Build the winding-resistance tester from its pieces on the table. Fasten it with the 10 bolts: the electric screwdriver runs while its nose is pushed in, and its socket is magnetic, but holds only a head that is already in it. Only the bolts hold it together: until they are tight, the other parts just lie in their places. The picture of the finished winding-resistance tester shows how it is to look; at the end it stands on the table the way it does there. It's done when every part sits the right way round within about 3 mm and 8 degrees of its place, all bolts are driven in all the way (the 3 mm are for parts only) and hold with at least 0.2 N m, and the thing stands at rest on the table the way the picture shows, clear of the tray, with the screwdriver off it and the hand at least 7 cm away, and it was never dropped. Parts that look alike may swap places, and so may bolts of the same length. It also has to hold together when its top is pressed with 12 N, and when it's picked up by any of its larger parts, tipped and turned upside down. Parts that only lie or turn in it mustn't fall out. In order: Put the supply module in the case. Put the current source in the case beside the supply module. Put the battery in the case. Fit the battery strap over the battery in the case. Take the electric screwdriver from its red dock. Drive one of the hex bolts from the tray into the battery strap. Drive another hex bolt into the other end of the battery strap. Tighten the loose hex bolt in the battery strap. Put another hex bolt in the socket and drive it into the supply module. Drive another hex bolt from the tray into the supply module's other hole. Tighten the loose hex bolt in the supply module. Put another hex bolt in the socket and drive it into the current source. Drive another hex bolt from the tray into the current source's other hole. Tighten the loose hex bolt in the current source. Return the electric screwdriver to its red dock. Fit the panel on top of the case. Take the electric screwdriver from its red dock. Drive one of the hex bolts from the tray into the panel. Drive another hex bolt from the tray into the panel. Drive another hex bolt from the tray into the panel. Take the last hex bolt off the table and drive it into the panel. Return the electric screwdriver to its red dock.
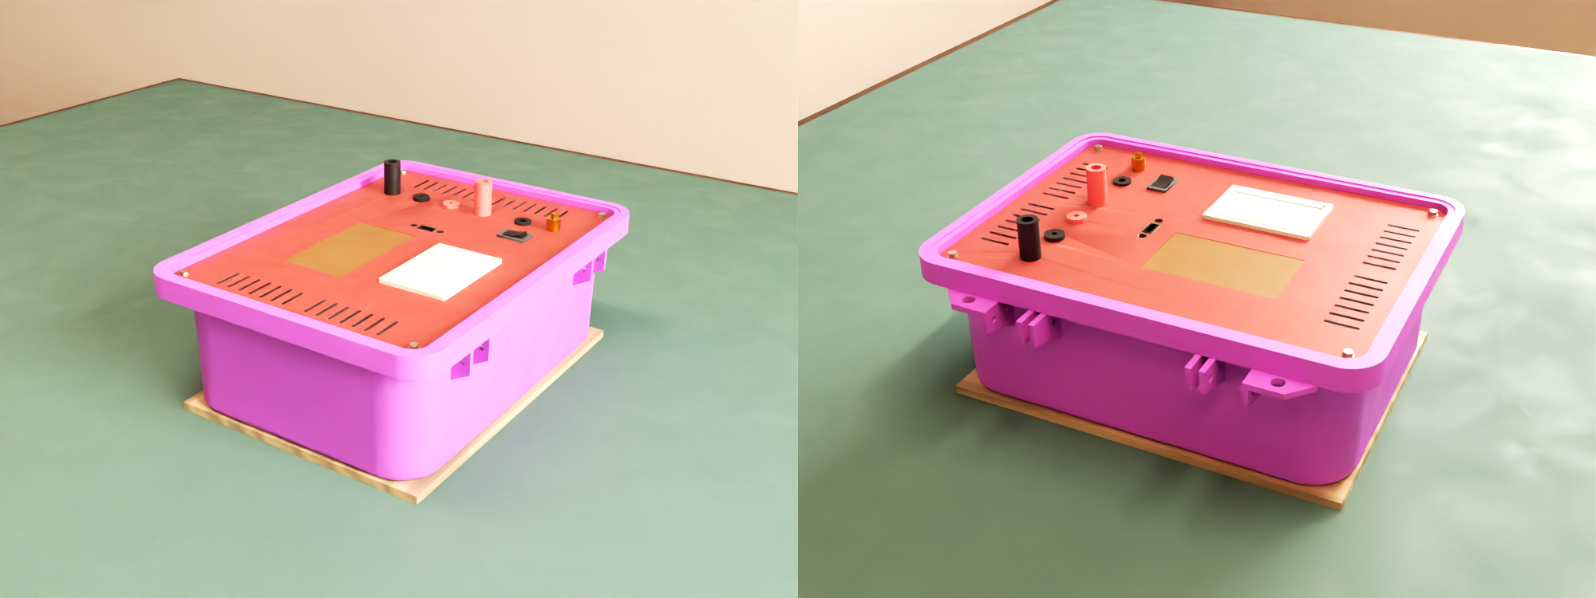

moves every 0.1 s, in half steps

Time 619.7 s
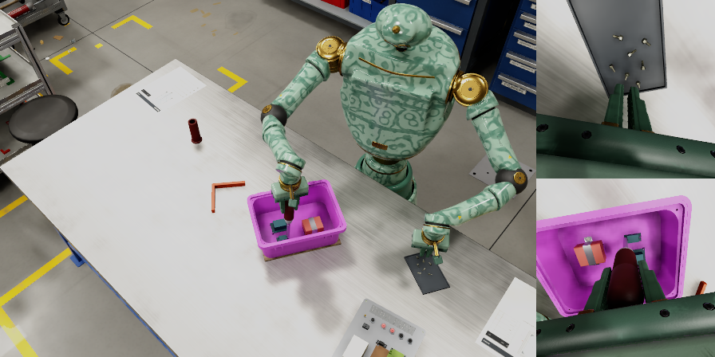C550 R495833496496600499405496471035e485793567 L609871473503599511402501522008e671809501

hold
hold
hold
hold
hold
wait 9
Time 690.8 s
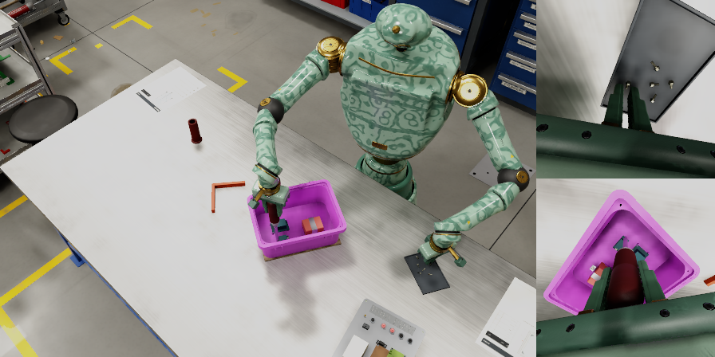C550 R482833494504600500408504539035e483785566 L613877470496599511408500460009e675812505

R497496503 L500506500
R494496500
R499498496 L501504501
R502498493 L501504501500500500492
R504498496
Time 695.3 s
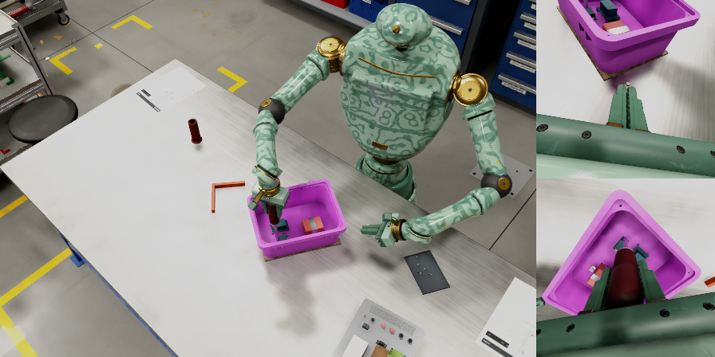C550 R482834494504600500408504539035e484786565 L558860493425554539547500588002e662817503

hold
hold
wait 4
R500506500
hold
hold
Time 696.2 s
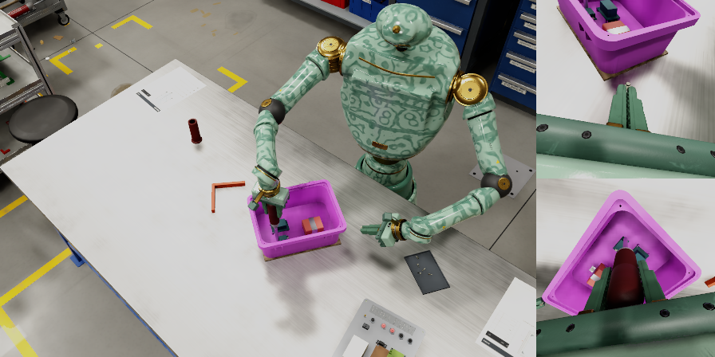C550 R482834494504600500408504539035e484786565 L558860493425554539547501588002e662817503

hold
hold
hold
hold
hold
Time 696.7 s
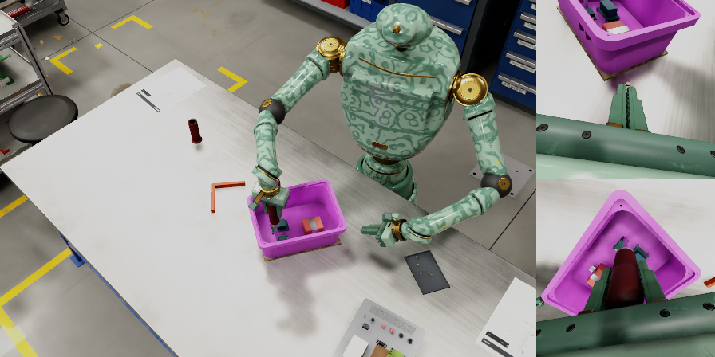C550 R482834494504600500408504538035e484786565 L558860493425554539547501588002e662817503

hold
hold
hold
hold
hold
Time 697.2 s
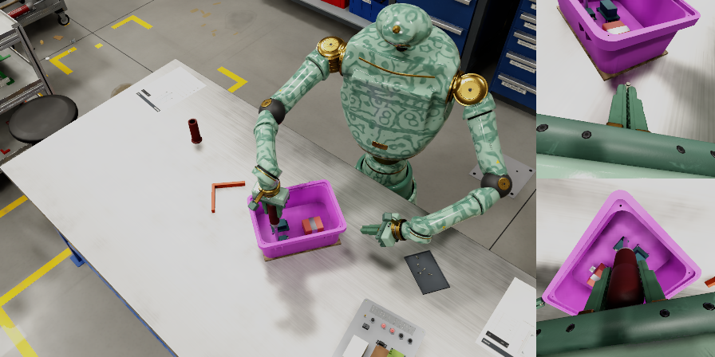C550 R482834494504600500408504539035e484786565 L558860493425554539547501588002e662817503

hold
hold
hold
hold
hold
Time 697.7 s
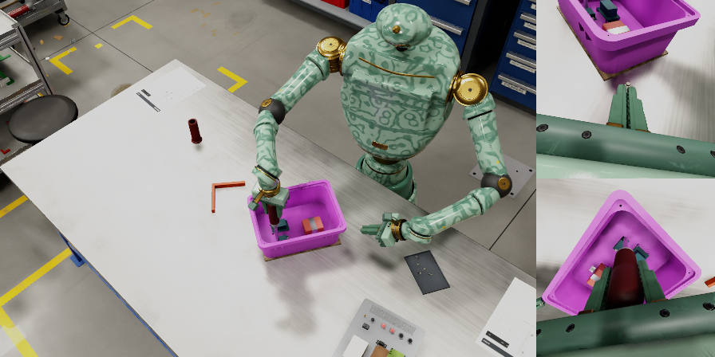C550 R482834494504600500408504539035e484786565 L558860493425554539547501588002e662817503

hold
hold
hold
hold
hold
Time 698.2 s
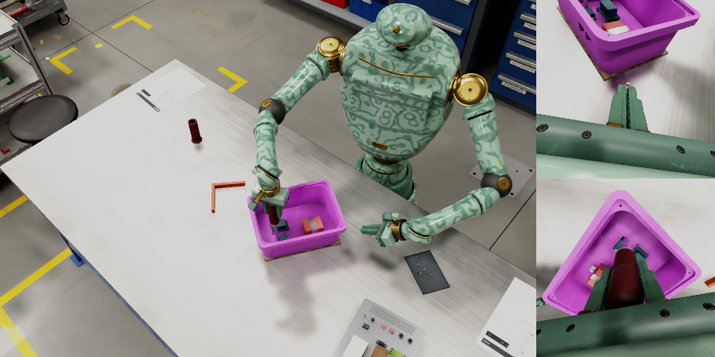C550 R482834494504600500408504539035e484786565 L558860493425554539547501588002e662817503

hold
hold
hold
hold
hold
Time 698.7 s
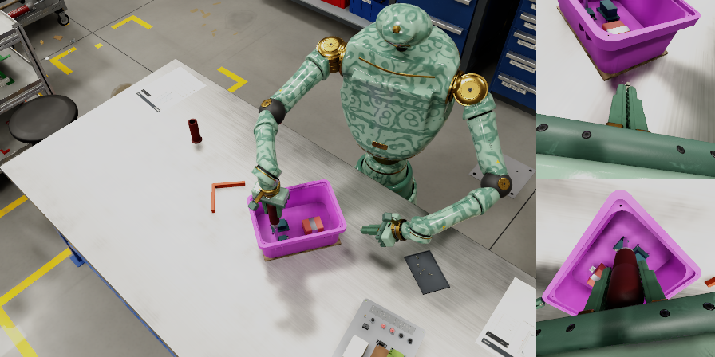C550 R482834494504600500408504539035e484786565 L558860493425554539547501588002e662817503

hold
hold
hold
hold
hold
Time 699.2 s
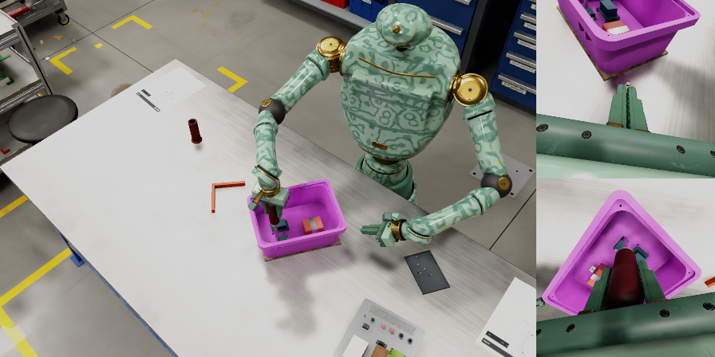C550 R482834494504600500408504539035e484786565 L558860493425554539547501588002e662817503

hold
hold
hold
hold
hold
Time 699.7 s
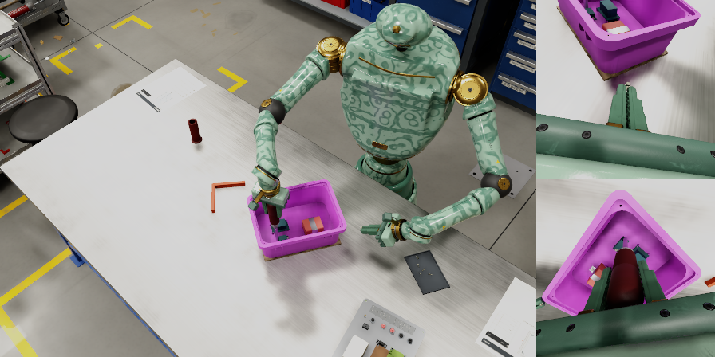C550 R482834494504600500408504539035e484786565 L558860493425554539547501588002e662817503

hold
hold
hold
hold
hold
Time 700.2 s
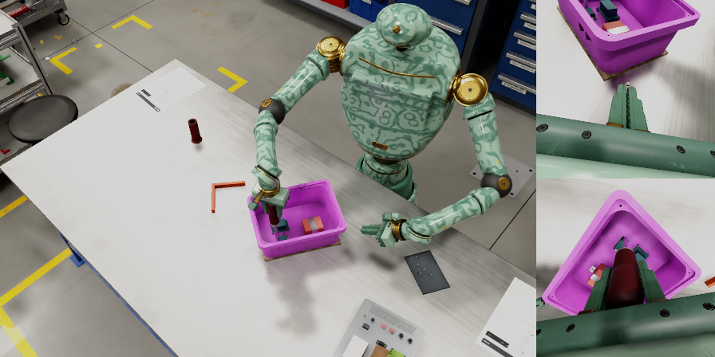C550 R482834494504600500408504539035e484786565 L558860493425554539547501588002e662817503

hold
hold
hold
hold
hold
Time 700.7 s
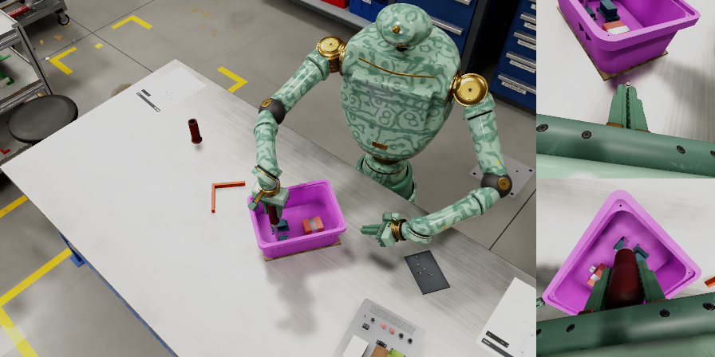C550 R482834494504600500408504539035e484786565 L558860493425554539547501588002e662817503

hold
hold
hold
hold
hold
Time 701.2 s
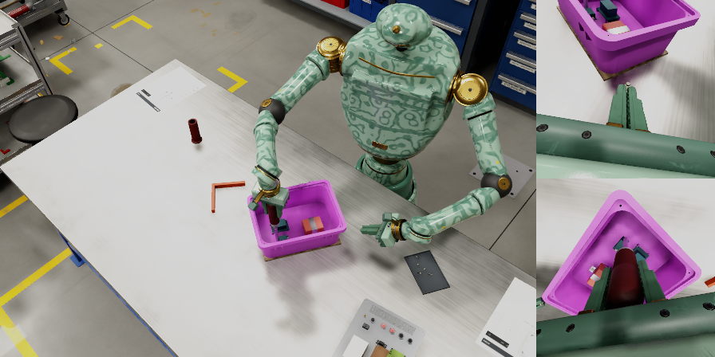C550 R482834494504600500408504539035e484786565 L558860493425554539547501588002e662817503

hold
hold
hold
hold
hold
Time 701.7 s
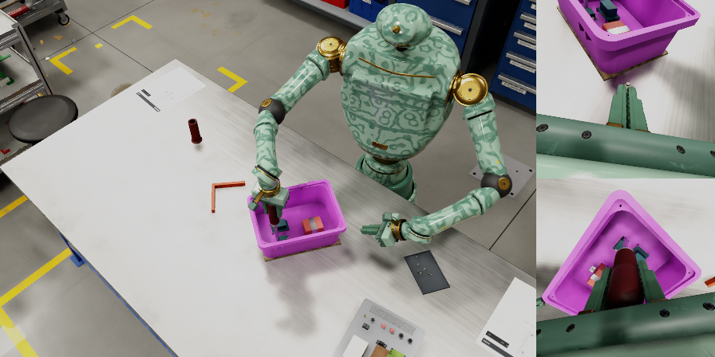C550 R482834494504600500408504539035e484786565 L558860493425554539547501588002e662817503

hold
hold
hold
hold
hold
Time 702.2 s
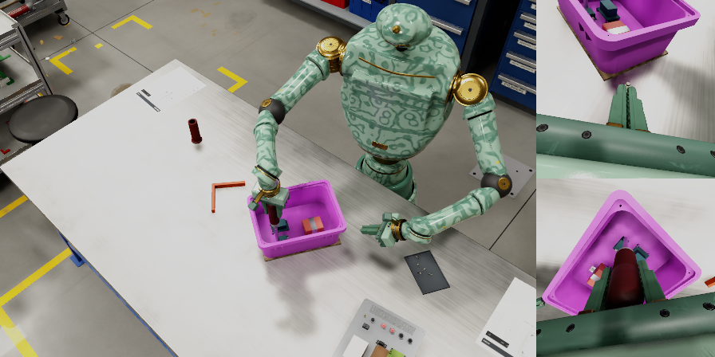C550 R482834494504600500408504539035e484786565 L558860493425554539547501588002e662817503

hold
hold
hold
hold
hold
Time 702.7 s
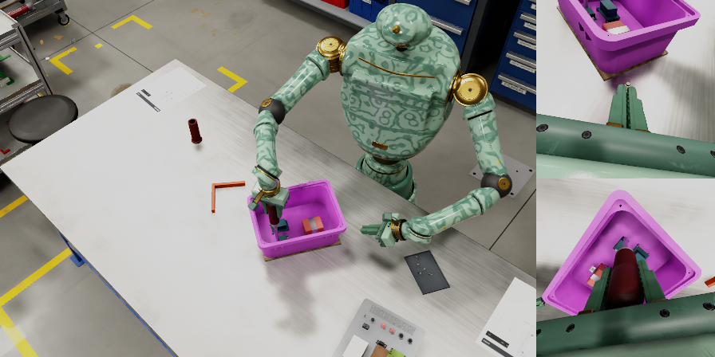C550 R482834494504600500408504539035e484786565 L558860493425554539547501588002e662817503

hold
hold
hold
hold
hold
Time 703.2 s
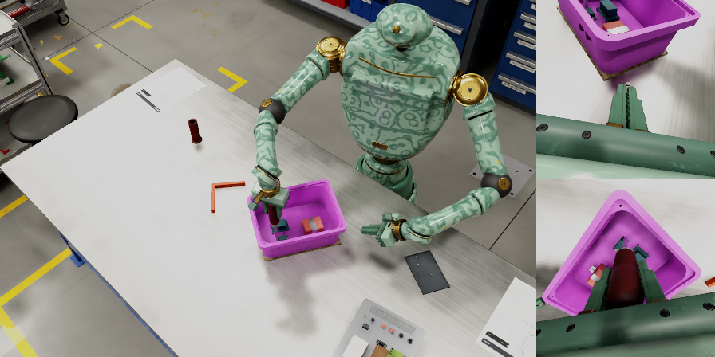C550 R482834494504600500408504539035e484786565 L558860493425554539547501588002e662817503

hold
hold
hold
hold
hold
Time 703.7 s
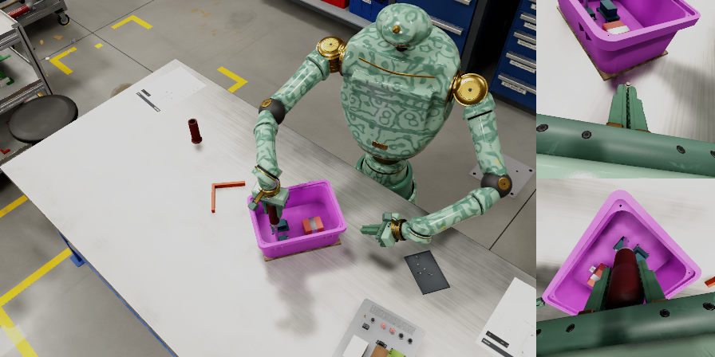C550 R482834494504600500408504539035e484786565 L558860493425554539547501588002e662817503

hold
hold
hold
hold
hold
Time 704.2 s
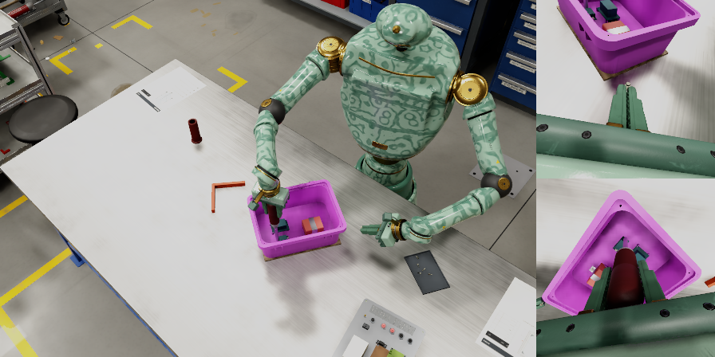C550 R482834494504600500408504539035e484786565 L558860493425554539547501588002e662817503

hold
hold
hold
hold
hold
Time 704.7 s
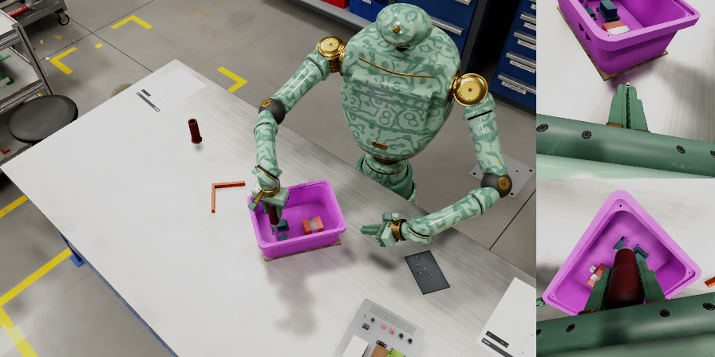C550 R482834494504600500408504539035e484786565 L558860493425554539547501588002e662817503

hold
hold
hold
R501504501
R501502501
